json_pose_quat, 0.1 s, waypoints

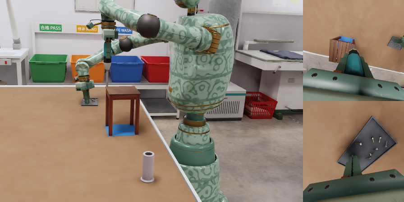R 576 -278 17, -12 11 -99, -69 -72 0, 2. L 491 97 351, 0 0 -100, 2 -100 0, 34. Base. Camera 620 1620 588, -21 -94 -28, -98 21 5
{"right": {"position": [0.576, -0.278, 0.017], "rotation": [0.030, -0.925, 0.371, 0.079], "gripper": 0.002}, "left": {"position": [0.491, 0.097, 0.351], "rotation": [0.001, 1.000, 0.010, 0.000], "gripper": 0.034}, "base": [0.000, 0.000, 0.000]}

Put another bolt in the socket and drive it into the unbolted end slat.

{"right": {"position": [0.576, -0.278, 0.016], "rotation": [0.034, -0.924, 0.371, 0.081], "gripper": 0.000}, "left": {"position": [0.491, 0.096, 0.349], "rotation": [-0.002, 1.000, 0.009, -0.004], "gripper": 0.000}}
